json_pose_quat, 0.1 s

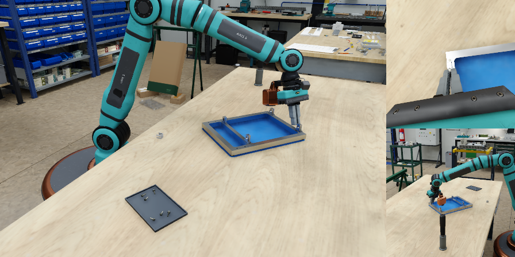R 846 50 53, 25 -24 -94, -68 -73 0, 6. Base. Camera 812 -1023 518, -29 85 -44, 94 33 0
{"arm": {"position": [0.846, 0.050, 0.053], "rotation": [0.066, 0.917, -0.358, 0.162], "gripper": 0.006}, "base": [0.000, 0.000, 0.000]}

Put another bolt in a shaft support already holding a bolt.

{"arm": {"position": [0.847, 0.049, 0.052], "gripper": 0.000}}
